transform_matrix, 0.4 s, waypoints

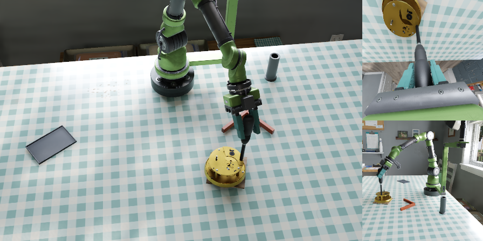R 454 182 979, 56 16 -81, -28 96 0, 39. Camera 1229 -98 1974, -64 7 -76, 11 99 0
matrix: -0.780 -0.283 0.558 0.454 -0.230 0.959 0.164 0.182 -0.582 0.000 -0.813 0.979; gripper: 0.039

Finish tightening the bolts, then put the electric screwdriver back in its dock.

matrix: -0.784 -0.282 0.554 0.453 -0.231 0.959 0.162 0.182 -0.577 -0.001 -0.817 0.976; gripper: 0.029
